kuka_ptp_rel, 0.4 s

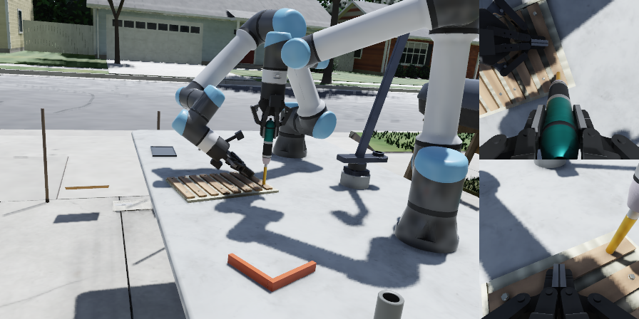R joints 17 33 101 83 64 19, 381 -73 38, -80 21 -56, 26 97 0, 0. L joints 40 3 109 113 90 120, 347 5 195, 0 0 -100, -98 18 0, 30. Camera 846 1185 443, -31 -91 -26, -95 31 7

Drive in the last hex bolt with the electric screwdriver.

R: GRIP(0.1)
L: PTP_REL {A1 0.01, A2 -0.78, A3 -1.71, A4 -2.48, A5 0.00, A6 0.00}
L: GRIP(0.3)
